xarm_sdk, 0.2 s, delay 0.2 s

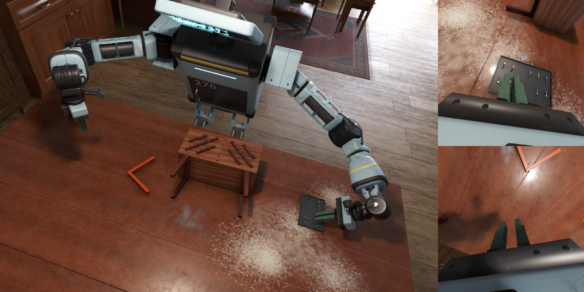R 525 -365 236, 0 -1 -100, 67 74 -1, 18. L 447 531 32, 7 -76 -65, -99 -11 2, 6. Base. Camera 1159 258 1019, -67 -14 -73, -30 95 9
right.set_servo_cartesian([524.6, -365.5, 236.4, -179.7, 0.1, 137.7])
right.set_gripper_position(141)
left.set_servo_cartesian([447.5, 531.2, 32.0, 178.0, -49.3, -82.4])
left.set_gripper_position(46)
base.move(0.0, 0.0, 0.0)

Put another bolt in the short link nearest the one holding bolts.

right.set_servo_cartesian([524.4, -365.7, 236.3, -179.7, 0.0, 137.7])
left.set_servo_cartesian([435.8, 485.0, 85.4, 160.3, -42.8, -61.1])
left.set_gripper_position(0)
base.move(0.0, 0.1, 0.0)
